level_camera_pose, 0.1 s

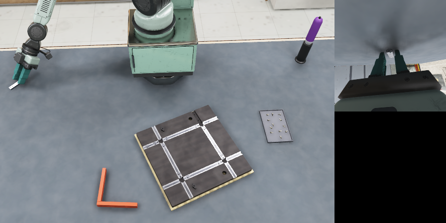R -623 1052 924, -46 71 -54, 76 1 -65, 26. Camera 1071, 0 81 58, 100 0 0
R344763481454571446576501435026

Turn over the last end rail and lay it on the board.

R344763481454571447576501435024
